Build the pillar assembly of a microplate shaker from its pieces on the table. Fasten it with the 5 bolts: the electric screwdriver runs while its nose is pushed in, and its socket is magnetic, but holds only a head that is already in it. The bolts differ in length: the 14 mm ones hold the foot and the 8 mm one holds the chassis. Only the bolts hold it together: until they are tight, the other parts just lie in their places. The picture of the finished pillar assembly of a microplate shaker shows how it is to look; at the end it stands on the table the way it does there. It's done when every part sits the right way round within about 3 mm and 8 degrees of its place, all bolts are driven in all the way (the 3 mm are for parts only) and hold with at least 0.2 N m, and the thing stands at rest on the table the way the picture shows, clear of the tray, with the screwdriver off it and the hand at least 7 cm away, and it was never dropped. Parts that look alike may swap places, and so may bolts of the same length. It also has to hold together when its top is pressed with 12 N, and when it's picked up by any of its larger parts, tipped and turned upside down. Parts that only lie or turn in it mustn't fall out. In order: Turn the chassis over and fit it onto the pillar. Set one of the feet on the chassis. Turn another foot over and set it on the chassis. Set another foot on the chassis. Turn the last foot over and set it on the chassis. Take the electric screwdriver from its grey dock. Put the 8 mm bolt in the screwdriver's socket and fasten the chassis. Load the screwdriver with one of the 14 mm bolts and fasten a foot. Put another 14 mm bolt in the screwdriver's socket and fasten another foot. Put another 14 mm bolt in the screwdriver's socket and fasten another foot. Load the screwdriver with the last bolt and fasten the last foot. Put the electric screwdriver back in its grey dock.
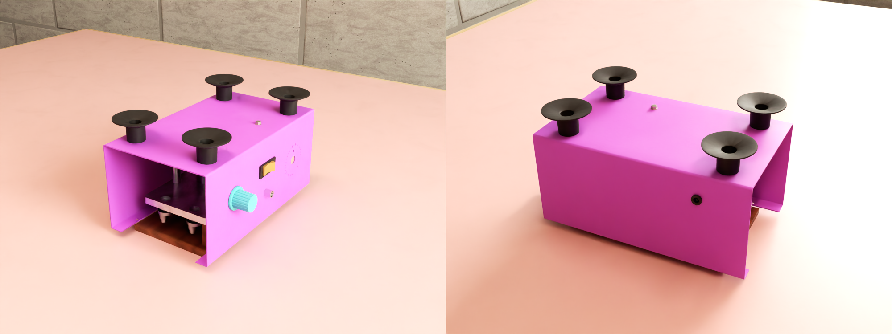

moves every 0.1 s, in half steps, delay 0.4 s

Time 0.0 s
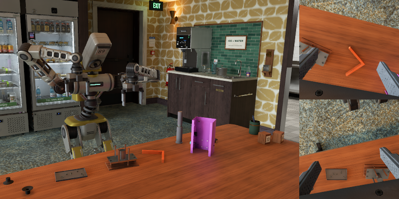C511 R398571658500600500583500557110e326509662 L478585663500600500583500556110e511548724

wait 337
R498500499500502500500
R497498495498508499500
R491494488497514498500
R486492482498522496500
R481492475498530493500
R477490472496536492500
R472488468496544492500
R467488464497550490500
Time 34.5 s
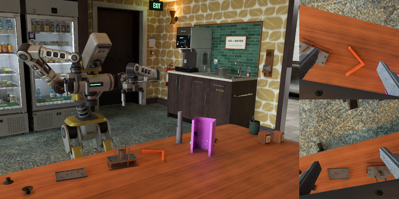C511 R397571657501600499585500552110e325510663 L478585663500600500583500556110e511548724

R464488462500556487500
R458490462501560486500e451532520
R456494463502564484500
R457498464506566482500
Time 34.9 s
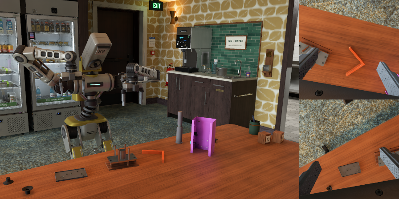C511 R393569651506600496596496527110e318513665 L478585663500600500583500556110e511548724

R459504465509568482500
R460508466512570481500
R465514470515570481500e463564502
R471520472518568481500e468572493
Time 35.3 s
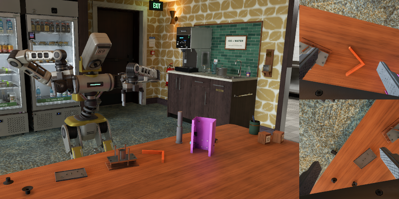C511 R384566643514599492597485483110e307521669 L478585663500600500583500556110e512548724

R480524474522568482500e477572487
R488528476525566481500e485570483
R499532479525562484500e493568477
R511532483527558488500e503564467
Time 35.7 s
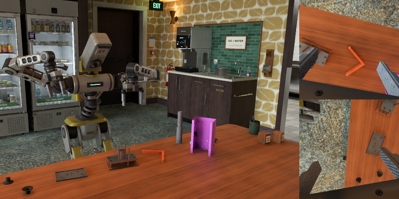C511 R375568636525597491573475436110e298533670 L478585663500600500583500556110e511548724

R521532486527554491500e512560461
R528530487526552493500
R534526489525550497500e529546454
R542522492523546500500e536542447
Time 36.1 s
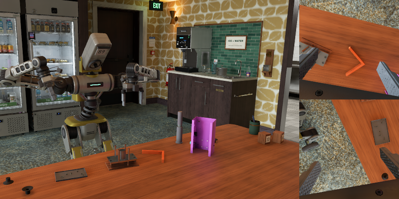C511 R373574630535594493530482406110e295549667 L478585663500600500583500556110e511548724

R546518493520542500500e541528451
R548514494516540505500e541512454 Le500506500
R546510496512540507500e544504456
R551498497511544511500e555492449
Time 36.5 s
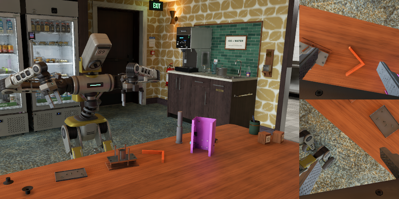C511 R378580627538592498491501400110e299560658 L478585663500600500583500556110e511548724

R551494497507542511500e554480453 Le497498500
R540502498503536510500e544482466
R532498495500534510500e541480471
R531494496497530510500e538472477 Le497502500
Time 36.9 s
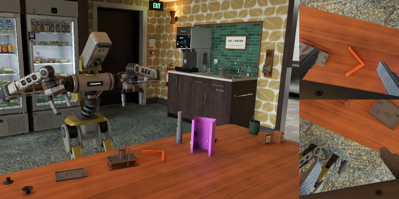C511 R387584626536593499464513408110e307565648 L478585663500600500583500556110e512548724

R525496497494528508500e534474483
R521492496492526507500 Le494508501
R517490495493522505500e527476488
R514492495493520505500
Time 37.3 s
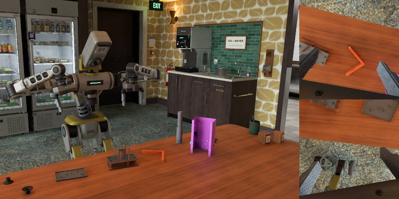C511 R397583625527596493438511422110e317561640 L478585663500600500583500556110e512546724

R511496496495516503500e517478495
R507498498496512502500
R504494498496508502500
hold
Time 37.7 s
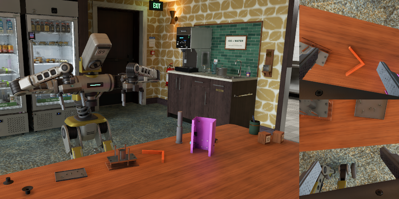C511 R401582624519597484424504435110e324556636 L478585663500600500583500556110e511547725

hold
hold
hold
hold
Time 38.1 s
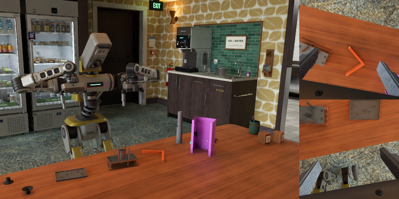C511 R403581624516596479418501443110e327553635 L479585663500600500583500556110e511547725

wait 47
B500500501
R503500500 L503500502 B500500505
R513500500500498500500 L507500508500498500500 B500500513
R522500502500496500500 L515500514500494500500 B500500522
R528500504500494500500 L520500520500492500500 B500500530
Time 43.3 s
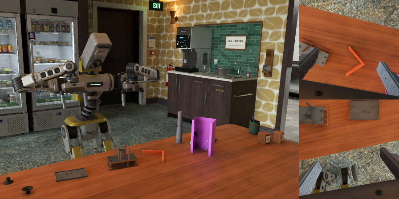C511 R403581624515596478418500443110e327552635 L478585663500600500583500556110e511547725

R532500505500492500500 L520500523500494500500 B500500538
R531500506500492500500e525488494 L517500524500494500500 B500500546
R529500508500494500500 L516500522500492500500 B500500553
R527500508500494500500 L516500522500492500500 B500500559
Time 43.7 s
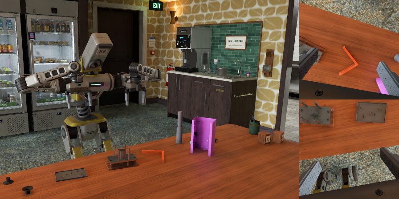C511 R412581624516596479422500438110e333552632 L484585669500600500578500562110e513548730

R525500507500494500500 L513500523500494500500 B500500564
R522500507500494500500 L510500520500496500500 B500500569
R518500509498494499500 L508500519500496500500 B500500574
R515500510498496499500 L506500518502494501500 B500500578
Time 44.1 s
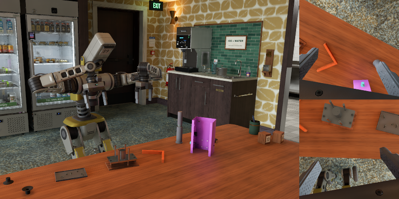C511 R435581630520597483435500424110e354550623 L497585687500600500565500576110e516548751

R515500510500496500500 L503500515 B500500580
R511500509 L501500511500498500500 B500500582
R506500505500498500500 L501500508500498500500 B500500583
R503500505 L499500507500498500500 B500500583
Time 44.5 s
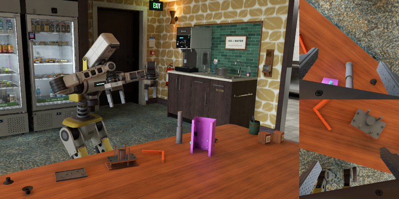C511 R462581643524596488457500410110e384550617 L508585714500600500544500590110e512549780

L499500504 B500500583
R500500500 L500500500 B500500581
R498500496 L500500497 B500500579
R495500493 L501500493500502500500 B500500575
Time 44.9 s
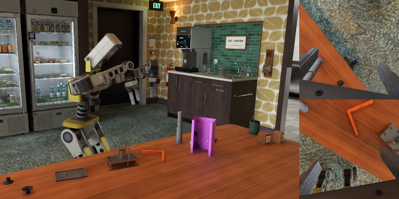C511 R484581661525597494479500402110e418549619 L512585741500600500521500598110e499549809

R495500491500502500500 L503500490 B500500571
R494500488500504500500 L505500487500504500500 B500500566
R494500485 L505500484 B500500561
R492498481501504498500 L506500482500504500500 B500500554
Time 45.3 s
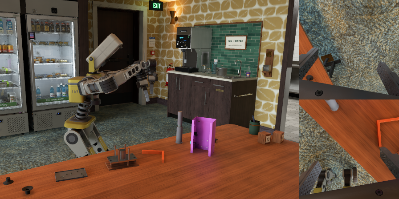C511 R502581684526597501503500400110e448549628 L509585769500600500497500600110e480549832

R492498478500506500500 L508498481500506500500 B500500548
R493500477500506500500 L509498479500506500500 B500500540
R494500475500506500500 L510500477500506500500 B500500533
R492500471500508500500 L511500476500506500500 B500500525
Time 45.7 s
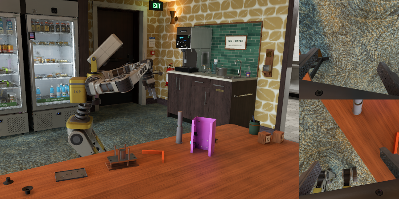C511 R511581706526597506523500403110e468550639 L502585790500600500477500597110e462549845

R492500471500508500500 L513500474500508500500 B500500516
R492500471500506500500 L515500474501508498500 B500500508
R492500471500506500500 L515500474501508498500 B505500504
R493500477500506500500 L510500480 B516500505
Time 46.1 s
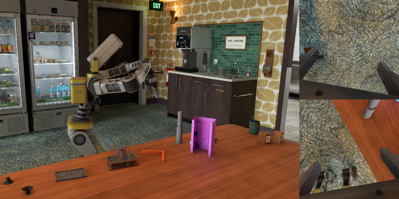C511 R514581714525596508530500405110e478551645 L498585797500600499471500596110e452549849

R499502492 B531500509
R506504505 L503504505 B545501513
R509502512499498502500 L499502512499498502500 B554501516
R506502512499496502500 L497502510 B559501518
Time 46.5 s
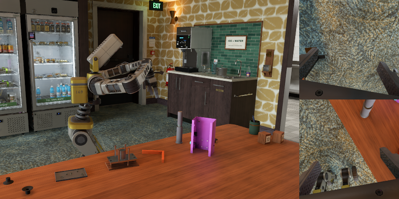C511 R514581711526596507527500404110e478552643 L501585794501600500474500596110e453548846

R503500510500496500500 L495500506500498500500 B560501519
L498500503500498500500 B556501518
B548501515
R497500495500502500500 L500498497 B538500512
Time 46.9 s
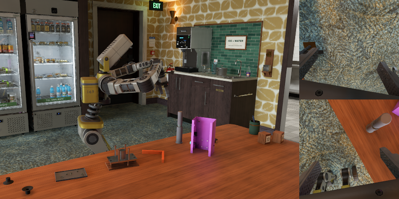C511 R531581720525596508530500405110e498552650 L515585803500600500470500595110e466548853

R496498489 L502498491500502500500 B525500508
R495500486500504500500 L504498488500504500500
R492498481501504498500 L505498484501506498500 B502500494
R489496471501506498500 L510498477501506498500 B503500482
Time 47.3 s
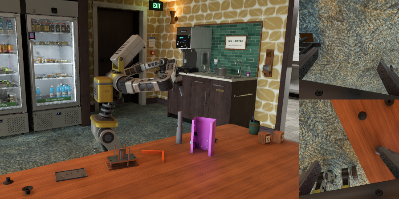C511 R558581736525596509537500407110e527552663 L536585818500600500463500593110e483548864

R494500462500508500500 L519500469500508500500 B508500469
R495504461499510502500 L523502464502510501500 B512500458
R488500460500512500500 L518500464500510500500 B516499448
R485498460500510500500 L516500464500510500500 B518499439
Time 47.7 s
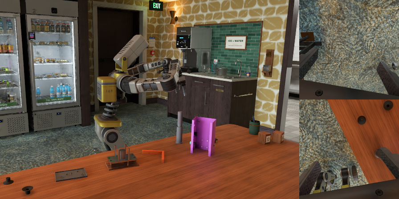C511 R561581734525596509534500406110e533552664 L542585816501600500467500594110e490548865

R487500465500508500500 L513502467500510500500 B520499432
R487500472500508500500 L508500471500508500500 B521499427
R486500479500506500500 L506500477500506500500 B521498423
R491500485500504500500 L504500482 B521498422
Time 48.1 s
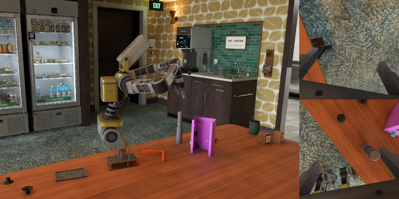C511 R559581712527596503514500401110e520554651 L557585796500600500486500599110e511548853

R495500491 L500500490498502499500 B521498423
R498500499 B521499427
R504500508 L501500508500498500500 B519499433
R511500511500498500500 L500500516501496498500 B517499440
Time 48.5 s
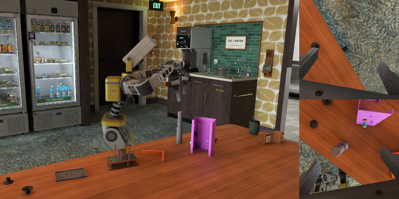C511 R552581688527596497490500401110e497555636 L571585770499600500511500599110e540547833

R517500514500494500500 L501500521500494500500 B514499448
R520500516500492500500 L503498525500494500500 B511500459
R527500521500492500500 L505500532500492500500 B508500471
R533500526500490500500 L508500539500490500500 B505500483
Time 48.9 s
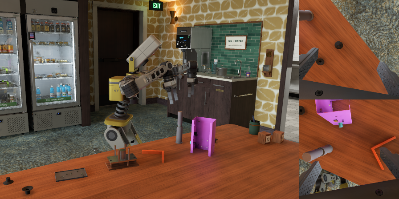C511 R542581667525596491467500405110e477555629 L579585743500600500533500594110e562547812

R535500527500490500500e538486507 L508500542500490500500
R532500525500490500500 L508500539500490500500
R524498518500492500500 L504500531500492500500
R514500511 L502500517
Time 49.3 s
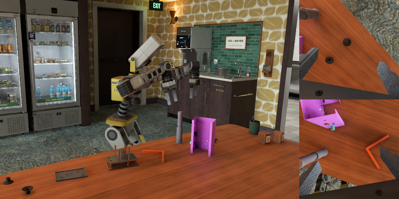C511 R539581660525596489460500408110e471554628 L582585733500600500540500591110e574548802

L501500506
R502500501
hold
hold
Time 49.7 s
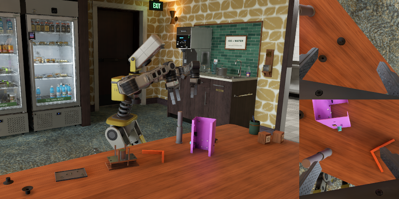C511 R546581664525596491466500406110e477552629 L584585740500600500534500594110e575548809

L500500500
hold
R500500500
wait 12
R509504502500500500489
R530510503502502504500
R552518505502504507476
R572524505504506508500
R582526503504506508483
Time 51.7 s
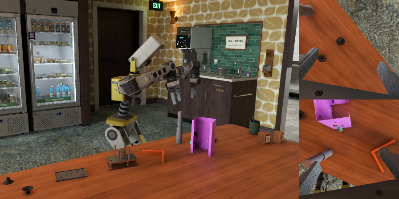C511 R546581665525596491466500406110e478552629 L584585740500600500535500594110e575548809

R588526505504506511500
R589526506504506511482
R588528508503506510500
R585528505504506508485
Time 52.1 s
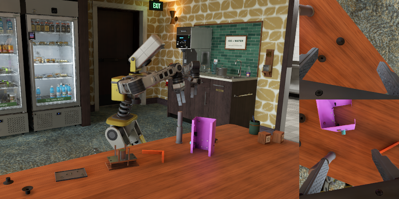C511 R556584665520598492463500407081e488552632 L584585740500600500535500594110e575548809

R580526504504506508500
R570524504502504507493
R555518505502504504500
R534512501
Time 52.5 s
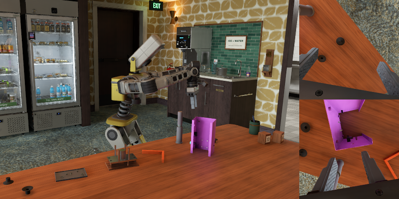C511 R575590666512599495459500409046e505553640 L584585740500600500535500594110e575548809

R516504500
R504500501500500500500
hold
R500500500
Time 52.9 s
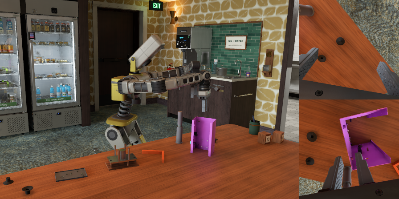C511 R590595667505600497456500410024e518554651 L584585740500600500535500594110e575548809

hold
hold
hold
hold
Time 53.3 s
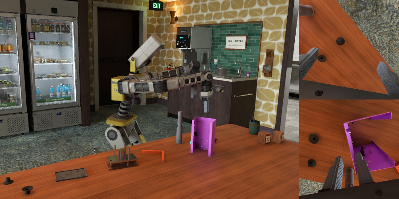C511 R592596668505600497455500411024e520554653 L584585740500600500535500594110e575548809

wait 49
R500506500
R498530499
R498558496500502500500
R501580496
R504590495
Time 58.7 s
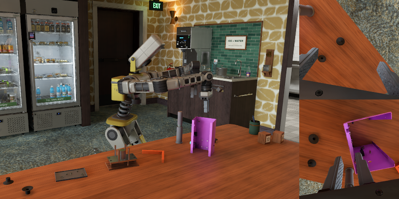C511 R592596667505600497455500411024e520554653 L584585740500600500535500594110e575548809

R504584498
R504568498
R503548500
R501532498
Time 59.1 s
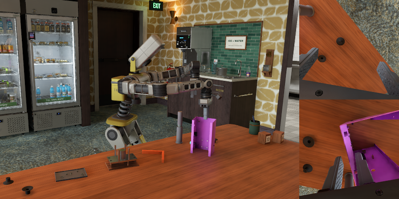C511 R592609667505600497455500411024e519559652 L584585740500600500535500594110e575548809

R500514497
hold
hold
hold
